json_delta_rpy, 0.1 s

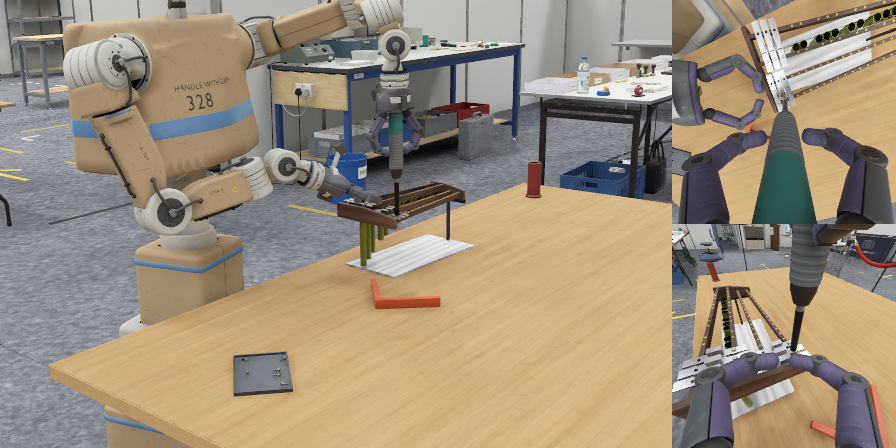R 400 148 180, 64 65 -41, 72 -70 0, 10, tips 0 -13 130, 0 13 131. L 438 164 275, 0 0 -100, 58 81 0, 35, tips 0 27 130, 0 -25 130. Base. Camera 1088 -1554 640, -40 87 -27, 91 41 -3

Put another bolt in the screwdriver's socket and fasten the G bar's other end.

{"left": {"position": {"x": 0.8, "y": 0.1, "z": -0.6}}}
